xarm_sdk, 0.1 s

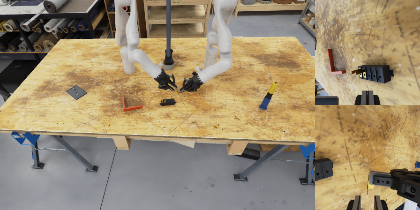R 445 49 158, 0 67 -74, -13 74 66, 18. L 426 114 123, 0 -74 -67, 1 67 -74, 0. Camera 1360 71 965, -68 -10 -73, -8 99 -5
right.set_servo_cartesian([444.9, 48.5, 157.8, 138.3, 4.7, -174.3])
right.set_gripper_position(179)
left.set_servo_cartesian([426.0, 114.4, 123.2, -132.2, 0.2, 179.8])
left.set_gripper_position(4)

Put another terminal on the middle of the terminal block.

right.set_servo_cartesian([444.8, 57.5, 147.8, 138.3, 4.8, -174.4])
left.set_servo_cartesian([426.0, 114.5, 123.3, -132.2, 0.2, 179.8])
left.set_gripper_position(0)
